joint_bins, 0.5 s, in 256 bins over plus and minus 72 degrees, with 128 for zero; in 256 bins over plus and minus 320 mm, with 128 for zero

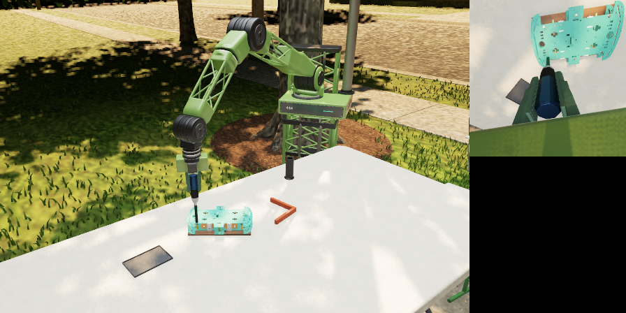R joints 12 61 70 0 49 -39, 1039 -200 945, 0 0 -100, -46 89 0, 28. Torso joints 786. Base. Camera 2141 420 1641, -84 -35 -41, -37 93 -2

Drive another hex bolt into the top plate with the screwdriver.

128 128 128 128 128 128 36 128 128 128 128
